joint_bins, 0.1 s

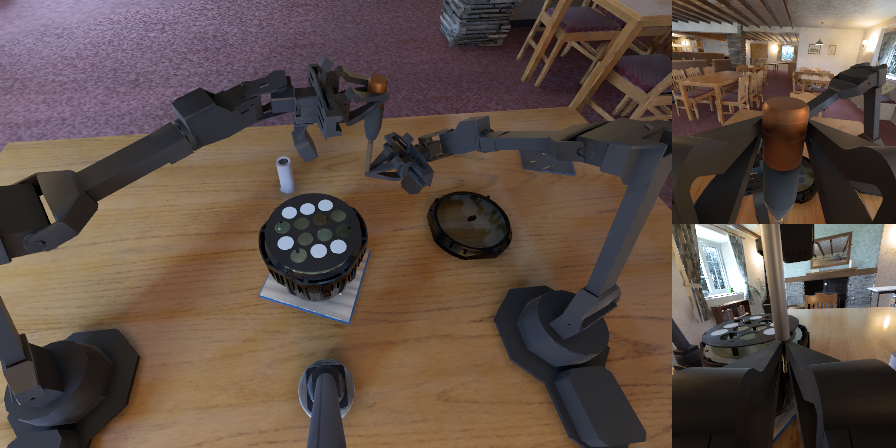R joints 22 21 104 89 87 56, 368 -127 200, -35 94 -5, 94 35 -4, 3. L joints 54 25 61 75 29 104, 365 -122 381, 13 -99 -7, -99 -13 0, 31. Head -6 54. Camera -87 -8 659, 59 -6 -81, -10 -99 0

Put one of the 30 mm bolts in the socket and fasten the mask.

128 127 128 128 128 128 5 128 128 128 128 128 128 99 128 128
